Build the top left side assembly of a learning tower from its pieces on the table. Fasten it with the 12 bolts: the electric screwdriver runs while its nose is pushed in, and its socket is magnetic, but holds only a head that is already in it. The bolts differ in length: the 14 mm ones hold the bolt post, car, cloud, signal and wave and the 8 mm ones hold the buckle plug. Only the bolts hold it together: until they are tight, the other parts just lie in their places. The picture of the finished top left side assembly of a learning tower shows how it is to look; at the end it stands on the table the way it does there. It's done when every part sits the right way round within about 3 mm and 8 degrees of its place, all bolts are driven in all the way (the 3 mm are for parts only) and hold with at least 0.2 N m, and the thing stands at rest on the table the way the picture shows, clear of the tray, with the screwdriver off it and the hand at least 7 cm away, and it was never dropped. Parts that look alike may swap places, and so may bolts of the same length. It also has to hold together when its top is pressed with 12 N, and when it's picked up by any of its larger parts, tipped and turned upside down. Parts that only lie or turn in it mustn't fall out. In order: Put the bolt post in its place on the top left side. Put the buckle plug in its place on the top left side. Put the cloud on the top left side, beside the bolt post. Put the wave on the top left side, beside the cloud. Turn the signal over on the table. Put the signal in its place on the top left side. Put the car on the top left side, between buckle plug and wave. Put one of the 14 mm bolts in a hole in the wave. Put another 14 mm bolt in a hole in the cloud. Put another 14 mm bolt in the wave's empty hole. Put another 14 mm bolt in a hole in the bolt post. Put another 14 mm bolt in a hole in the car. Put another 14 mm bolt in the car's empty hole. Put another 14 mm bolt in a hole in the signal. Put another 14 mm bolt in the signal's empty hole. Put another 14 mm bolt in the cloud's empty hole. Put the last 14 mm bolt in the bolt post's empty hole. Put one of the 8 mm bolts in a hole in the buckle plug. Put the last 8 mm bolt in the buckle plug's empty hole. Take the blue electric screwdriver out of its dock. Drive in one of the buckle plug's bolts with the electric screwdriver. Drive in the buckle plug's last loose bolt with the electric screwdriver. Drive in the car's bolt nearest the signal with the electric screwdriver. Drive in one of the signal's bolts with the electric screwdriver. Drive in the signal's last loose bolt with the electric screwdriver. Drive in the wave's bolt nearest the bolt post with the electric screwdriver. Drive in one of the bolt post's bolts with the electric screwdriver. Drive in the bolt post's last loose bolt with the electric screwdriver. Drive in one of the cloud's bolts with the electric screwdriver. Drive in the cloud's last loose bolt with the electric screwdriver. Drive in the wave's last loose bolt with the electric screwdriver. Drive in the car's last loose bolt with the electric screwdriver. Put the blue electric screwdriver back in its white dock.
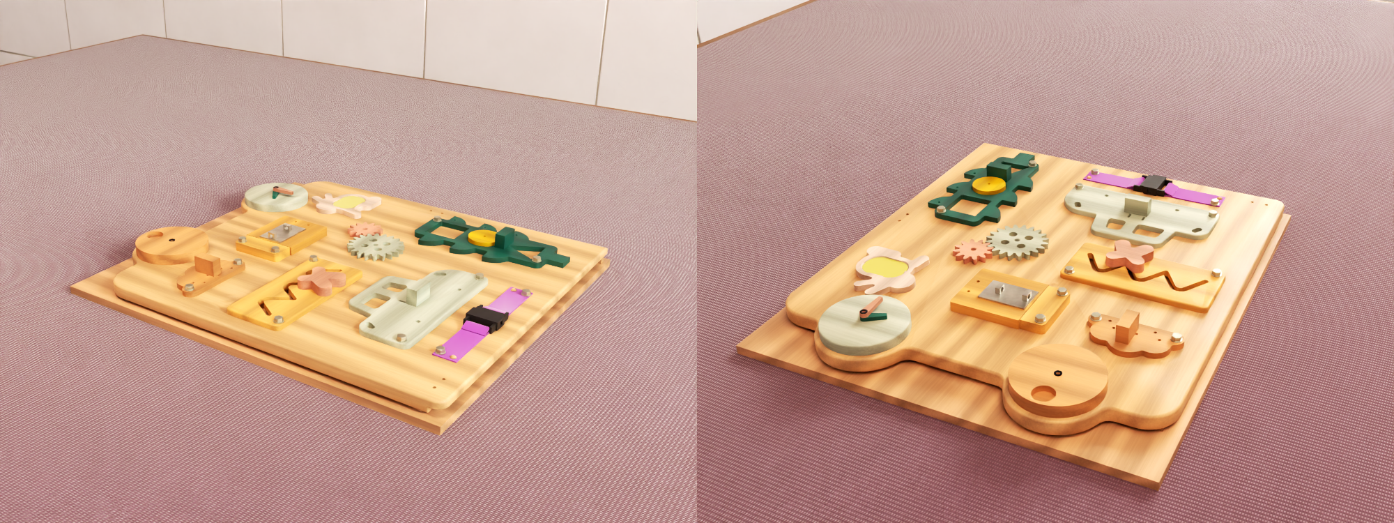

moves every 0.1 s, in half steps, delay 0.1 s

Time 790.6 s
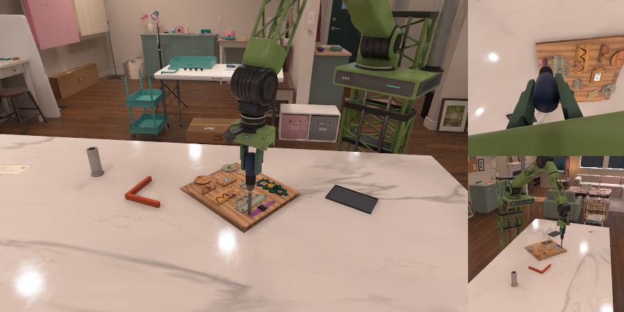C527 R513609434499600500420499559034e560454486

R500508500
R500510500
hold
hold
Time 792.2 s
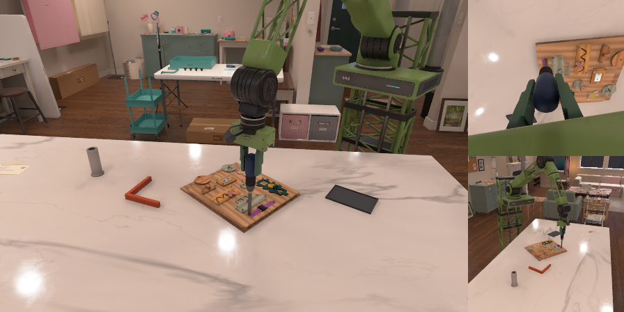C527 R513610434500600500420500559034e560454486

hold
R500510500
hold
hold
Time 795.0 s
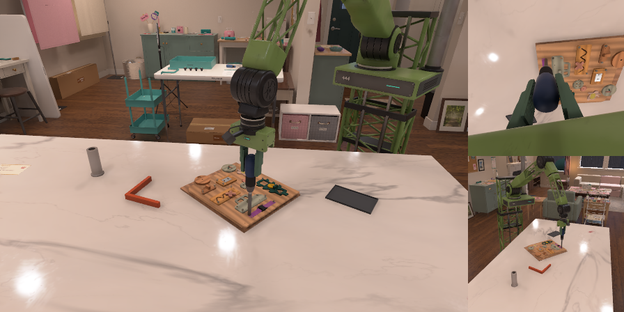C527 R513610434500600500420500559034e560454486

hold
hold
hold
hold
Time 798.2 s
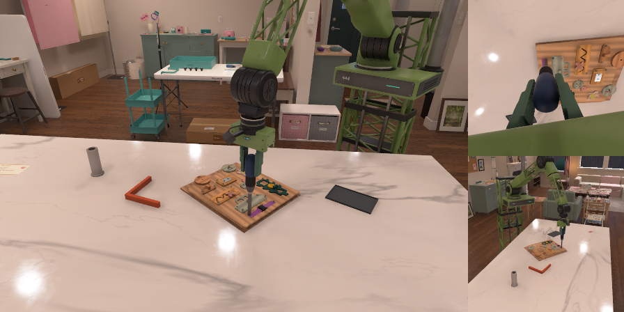C527 R513610434500600500420500559034e560454486

hold
hold
hold
hold
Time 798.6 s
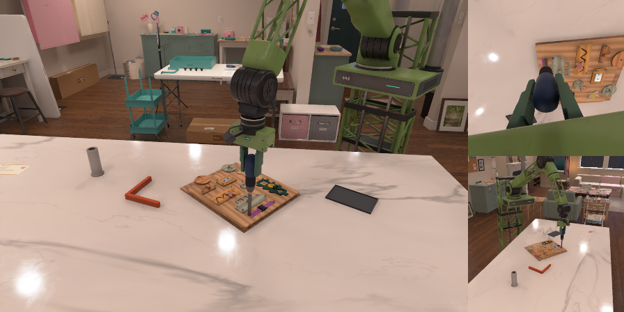C527 R513610434500600500420500559034e560454486

hold
hold
hold
hold
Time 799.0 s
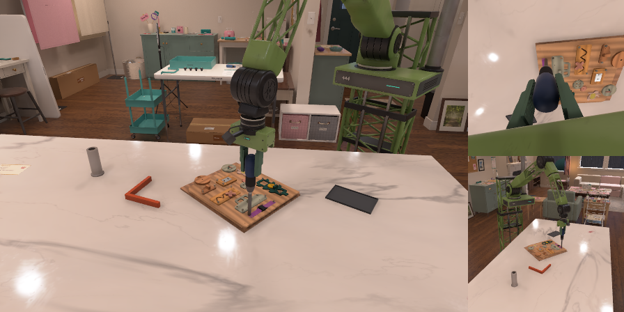C527 R513610434500600500420500559034e560454486

hold
hold
hold
hold
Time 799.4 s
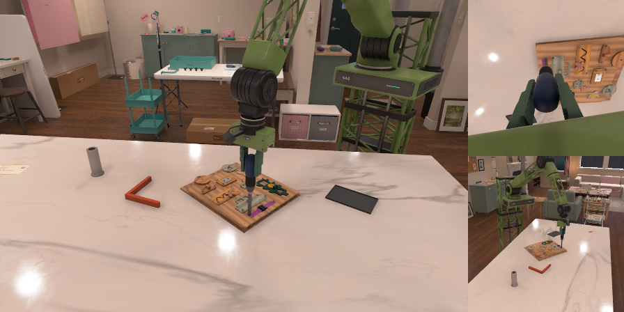C527 R513610434500600500420500559034e560454486

hold
hold
hold
hold
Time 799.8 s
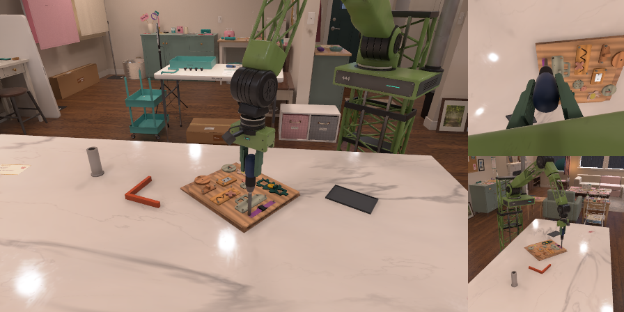C527 R513610434500600500420500559034e560454486

hold
hold
hold
hold
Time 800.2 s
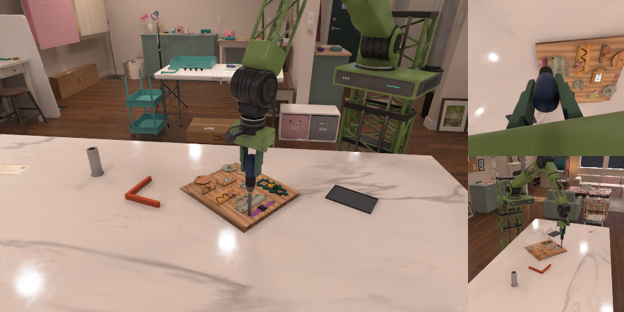C527 R513610434500600500420500559034e560454486

hold
hold
hold
hold
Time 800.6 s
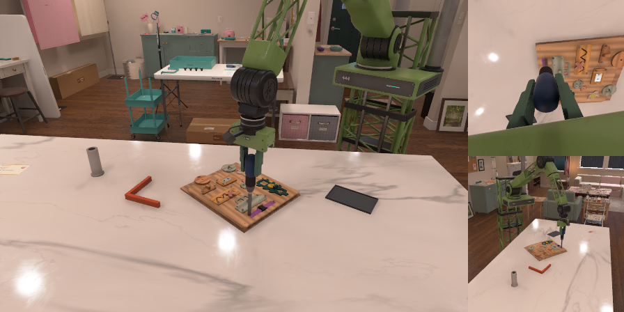C527 R513610434500600500420500559034e560454486

hold
hold
hold
hold
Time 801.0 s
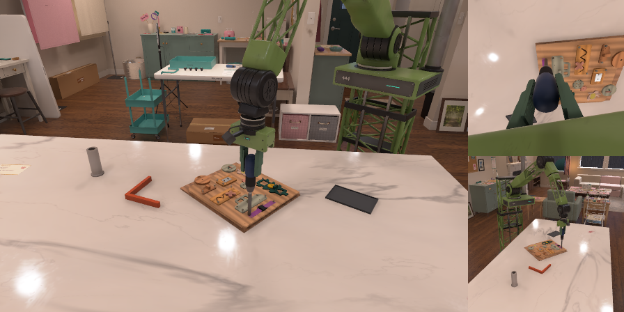C527 R513610434500600500420500559034e560454486

hold
hold
hold
hold
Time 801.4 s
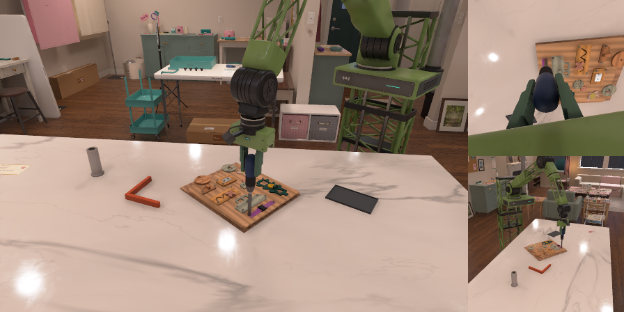C527 R513610434500600500420500559034e560454486

hold
hold
hold
hold
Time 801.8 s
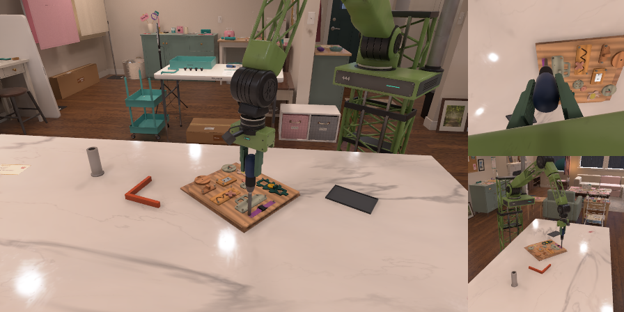C527 R513610434500600500420500559034e560454486

hold
hold
hold
hold
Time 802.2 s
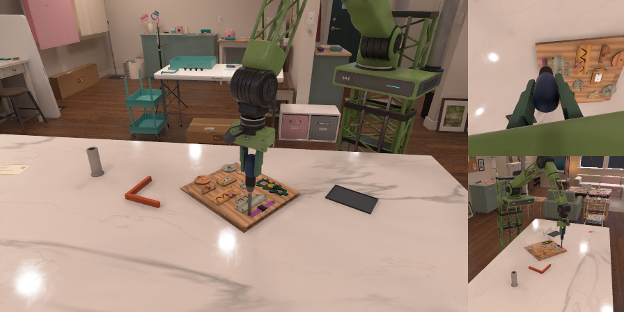C527 R513610434500600500420500559034e560454486

hold
hold
hold
hold
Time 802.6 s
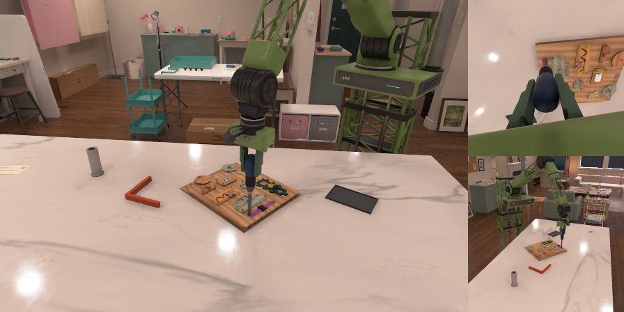C527 R513610434500600500420500559034e560454486

hold
hold
hold
hold
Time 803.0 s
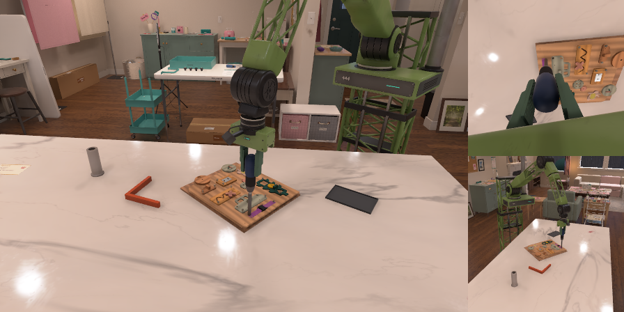C527 R513610434500600500420500559034e560454486

hold
hold
hold
hold
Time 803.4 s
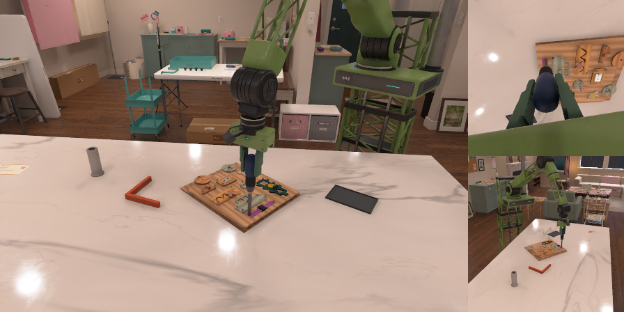C527 R513610434500600500420500559034e560454486

hold
hold
hold
hold
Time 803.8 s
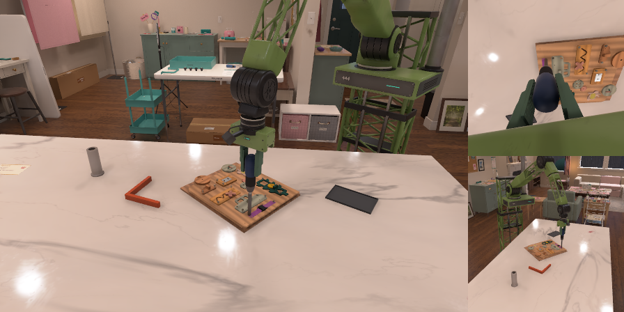C527 R513610434500600500420500559034e560454486

hold
hold
hold
hold
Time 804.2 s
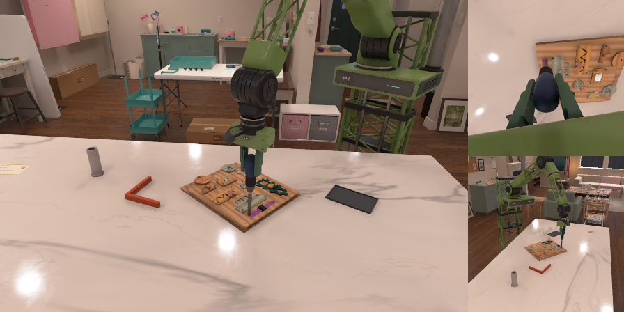C527 R513610434500600500420500559034e560454486

hold
hold
hold
hold
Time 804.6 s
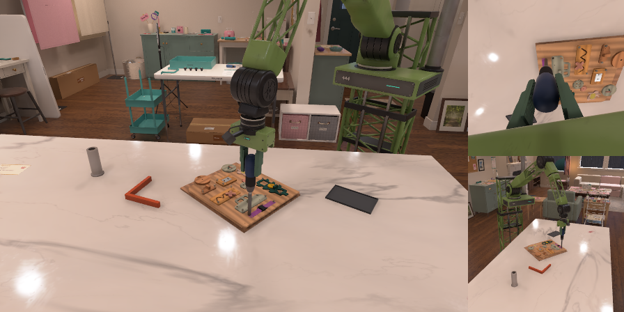C527 R513610434500600500420500559034e560454486

hold
hold
hold
hold
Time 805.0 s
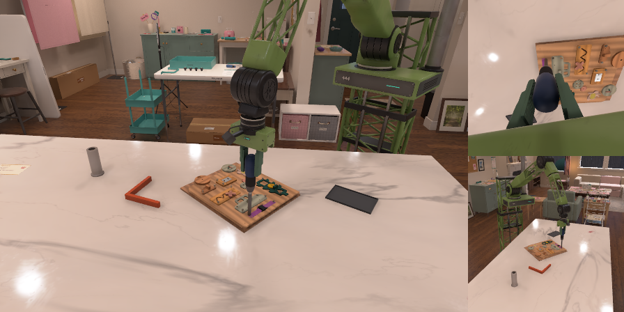C527 R513610434500600500420500559034e560454486

hold
hold
hold
hold
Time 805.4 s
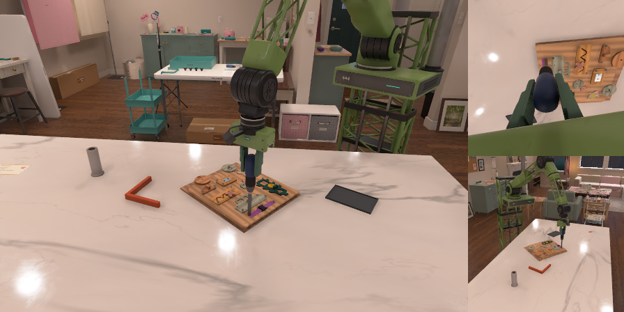C527 R513610434500600500420500559034e560454486

hold
hold
hold
hold
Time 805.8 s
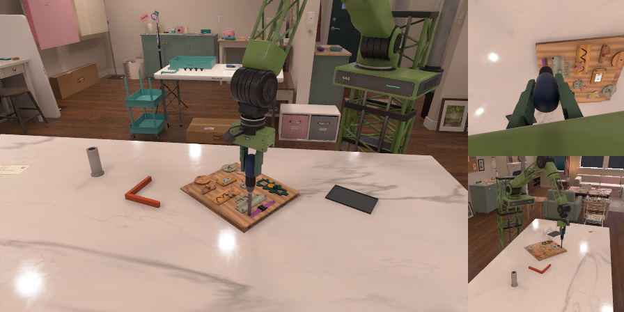C527 R513610434500600500420500559034e560454486

hold
hold
hold
hold
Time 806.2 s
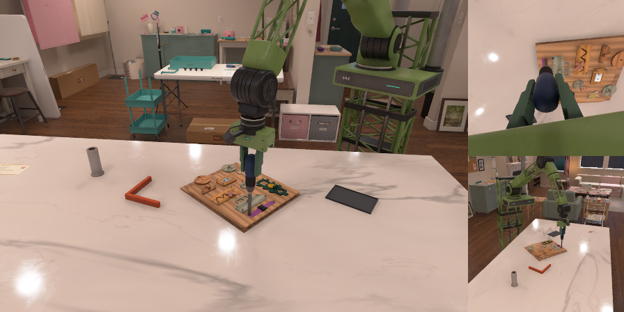C527 R513610434500600500420500559034e560454486

hold
hold
hold
hold
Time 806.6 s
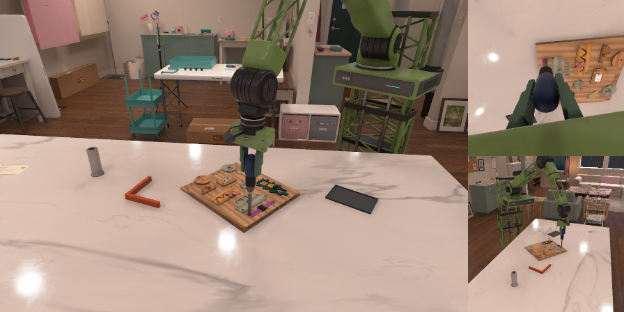C527 R513610434500600500420500559034e560454486

hold
hold
hold
hold
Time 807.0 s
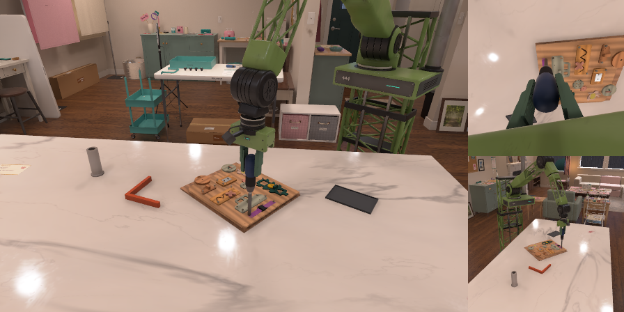C527 R513610434500600500420500559034e560454486

hold
hold
hold
hold
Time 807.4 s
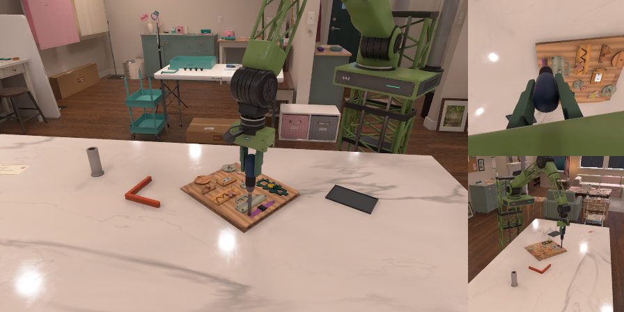C527 R513610434500600500420500559034e560454486

hold
hold
hold
hold
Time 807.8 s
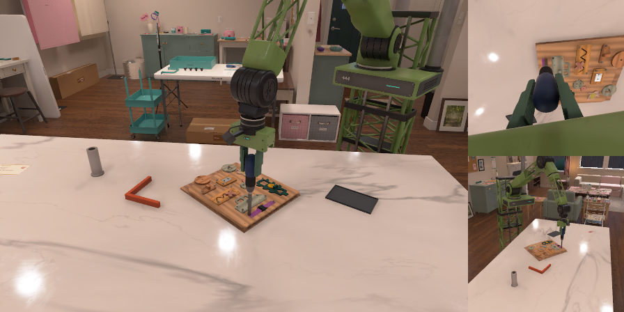C527 R513610434500600500420500559034e560454486

hold
hold
hold
hold
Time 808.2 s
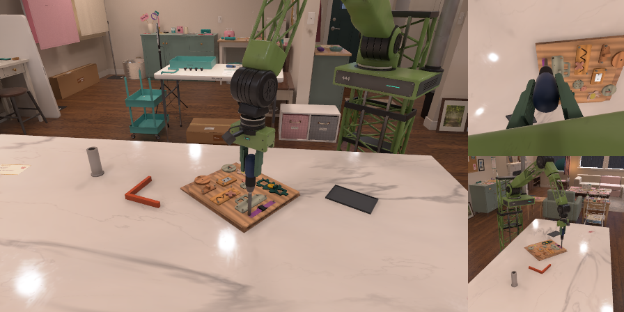C527 R513610434500600500420500559034e560454486

hold
hold
hold
hold
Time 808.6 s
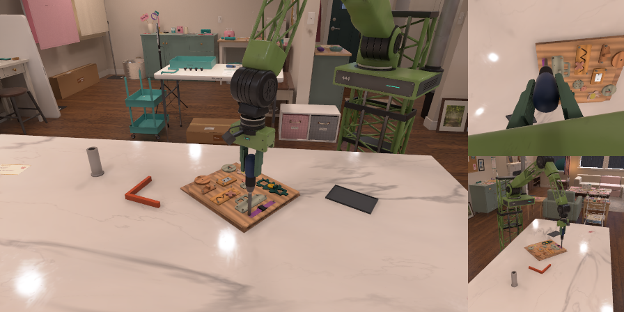C527 R513610434500600500420500559034e560454486

hold
hold
hold
hold
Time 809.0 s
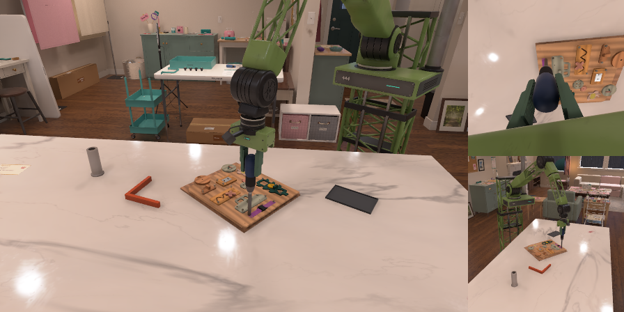C527 R513610434500600500420500559034e560454486

hold
hold
hold
hold
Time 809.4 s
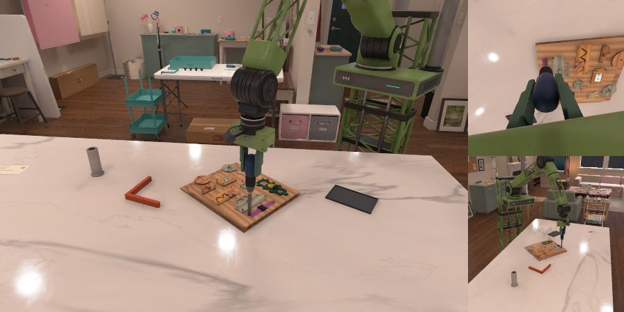C527 R513610434500600500420500559034e560454486

hold
hold
hold
hold
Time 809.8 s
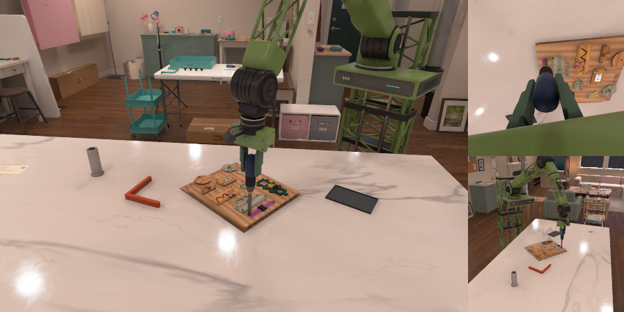C527 R513610434500600500420500559034e560454486

hold
hold
hold
hold
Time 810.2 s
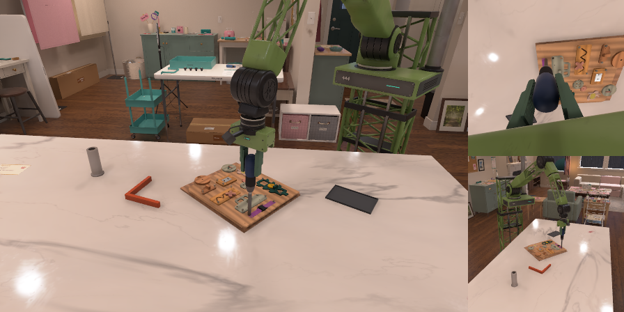C527 R513610434500600500420500559034e560454486

hold
hold
hold
hold
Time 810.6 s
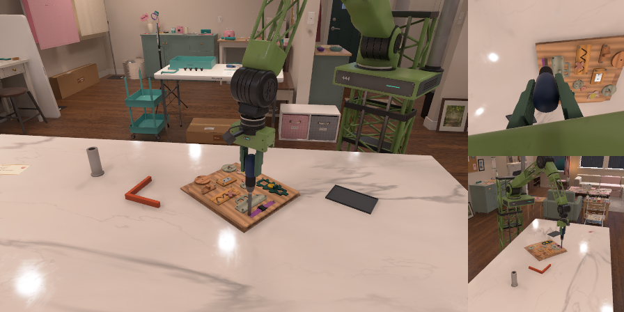C527 R513610434500600500420500559034e560454486

R501506502
R501500502
R501486502
R501470502
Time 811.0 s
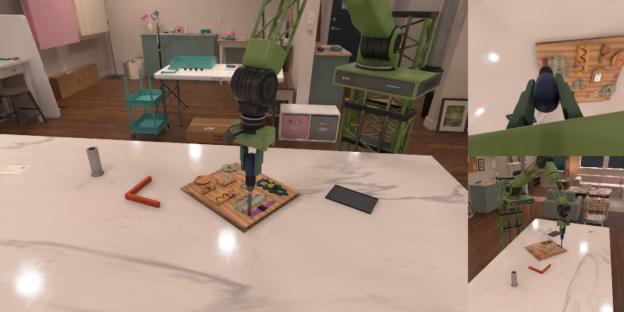C527 R513609434499600500420500559034e560453486

R506460506
R517462515
R535478530
R555492545
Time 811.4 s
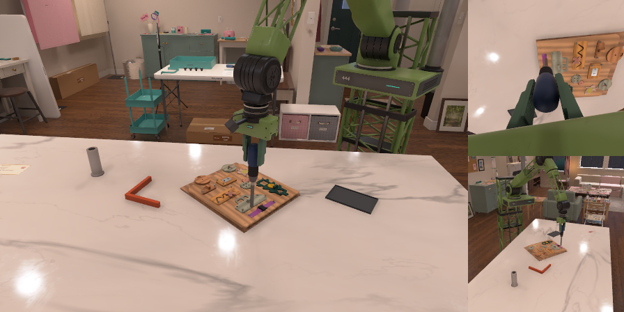C527 R517602438499600500420499559034e563446489

R566496555
R565498553501502497500
R553498544
R537498530
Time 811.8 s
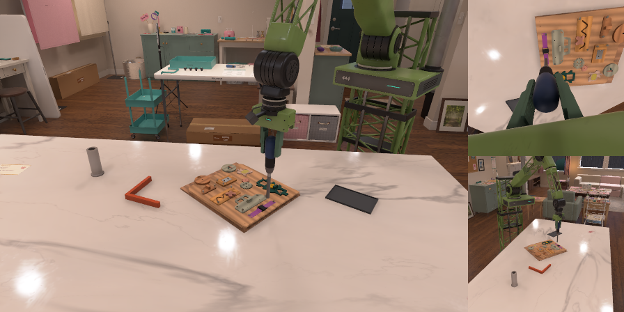C527 R530602449500600500420500560034e568438492

R523498516
hold
hold
hold
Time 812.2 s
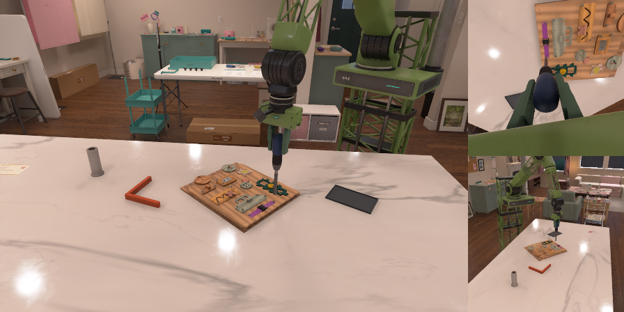C527 R533602451500600500420500560034e569437493

hold
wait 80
R498500501
R494500499498498497500
R487504502496498491500
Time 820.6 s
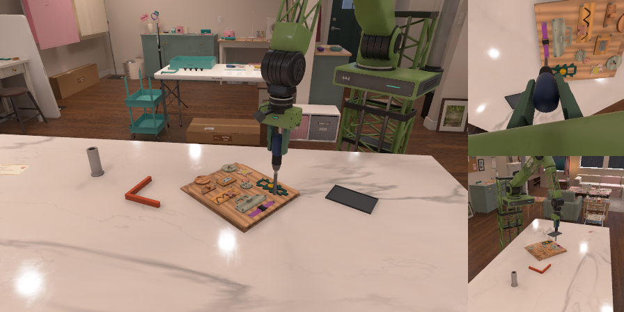C527 R533602451501600499420501560034e568437493

R478508507495500482500
R473512513492500477500
R469514518486500476500
R473514518487500480500
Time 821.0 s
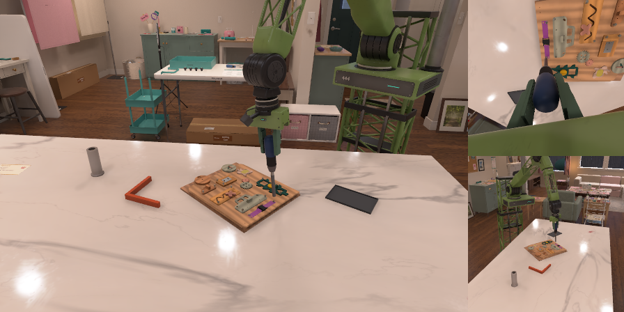C527 R527605453517598493421517559034e558442498

R482510512488500486500
R490504507493500493500
hold
R498500501499500498500
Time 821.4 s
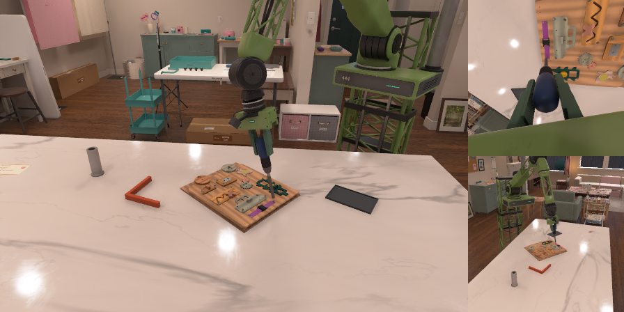C527 R525606455523597488422526558034e553445501

hold
hold
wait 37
R500502500
R502508499
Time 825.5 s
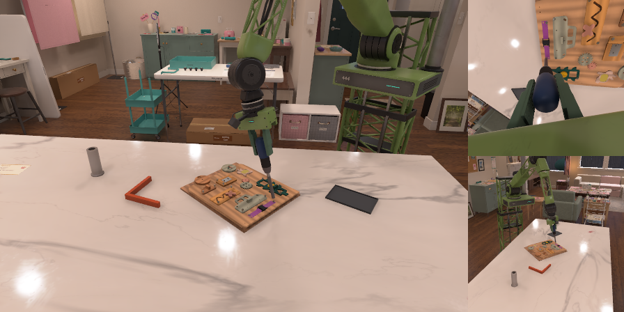C527 R525607455524596488423526558034e552445501

R502510499
R500508500
R500506500
hold
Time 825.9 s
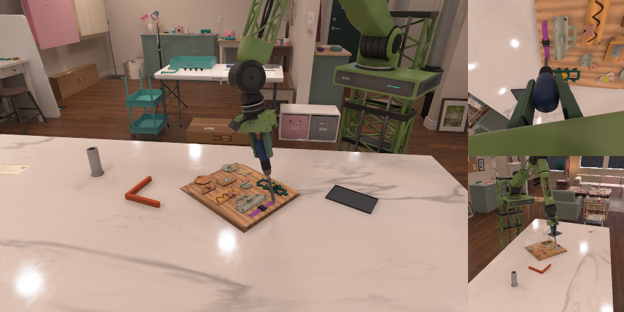C527 R525609455524596488423526558034e552447500

R502500499
R500500500
hold
R500500500
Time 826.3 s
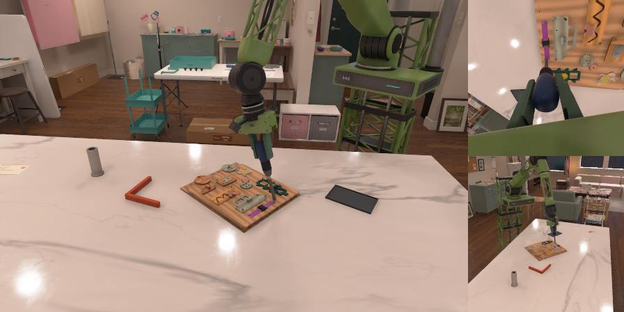C527 R525610455524596488423526558034e552447500

hold
R500500500
hold
hold
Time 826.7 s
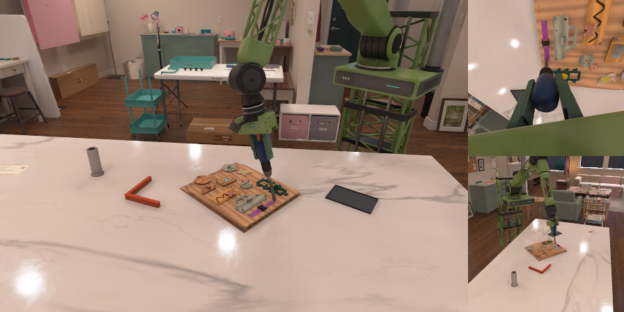C527 R525610455524596488423526558034e551447500

hold
hold
hold
hold
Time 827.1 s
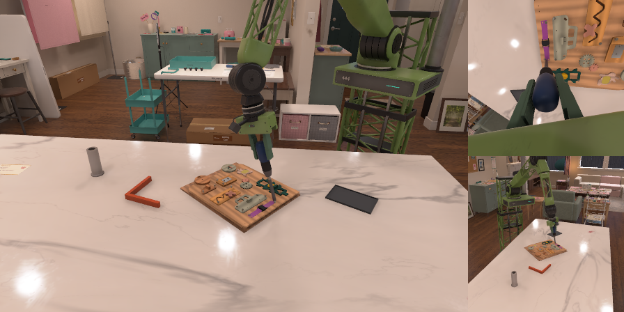C527 R525610455524596488423526558034e551447500

hold
hold
hold
hold
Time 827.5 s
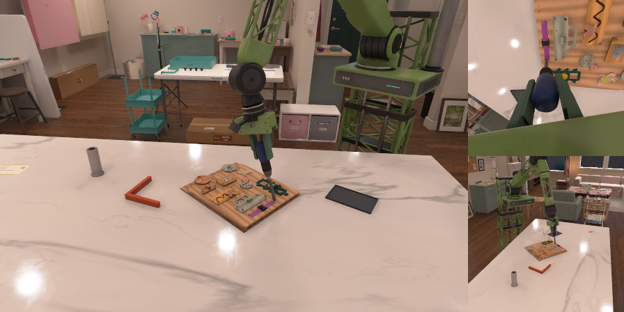C527 R525610455524596488423526558034e551447500

hold
hold
hold
hold
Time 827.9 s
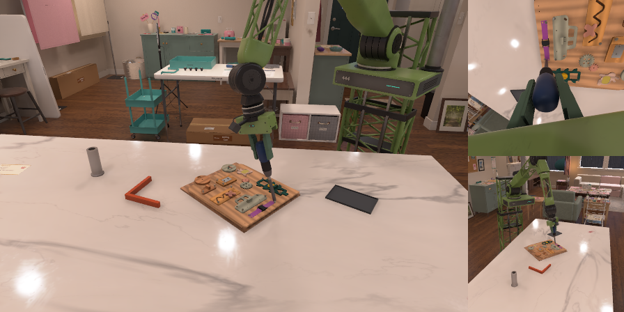C527 R525610455524596488423526558034e551447500

hold
hold
R498496501
R499492503
R498486504
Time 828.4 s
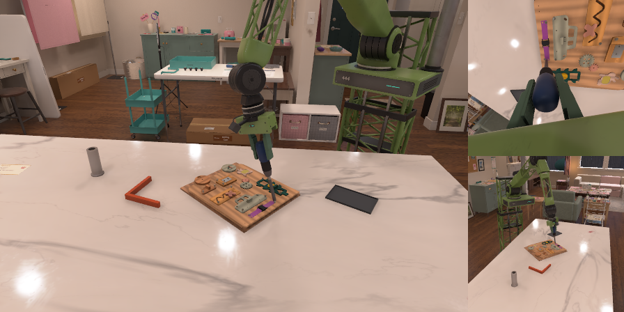C527 R525609455524596488423526558034e552447500

R497484502
R498486501501500502500
R503490498504500502500
R515490490509500511500
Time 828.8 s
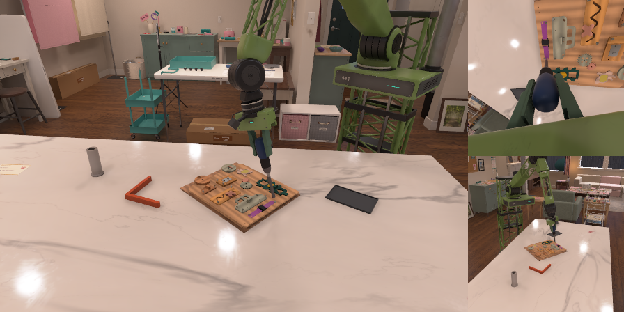C527 R525607455523597488422525558034e553445501

R527490482513500520500
R538494477515500526500
R539498479513500527500
R529500485509500520500
